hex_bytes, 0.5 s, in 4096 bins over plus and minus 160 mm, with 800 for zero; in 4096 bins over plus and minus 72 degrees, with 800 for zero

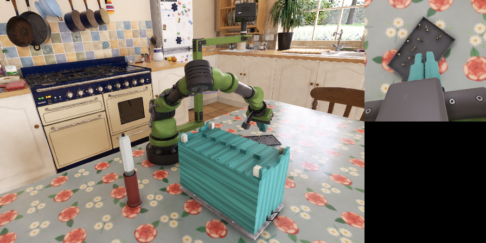R 341 416 879, 39 82 42, 76 -3 -66, 6. Camera 500, -2 39 92, 100 5 0

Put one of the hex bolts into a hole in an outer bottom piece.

675AD445879055380BFFF
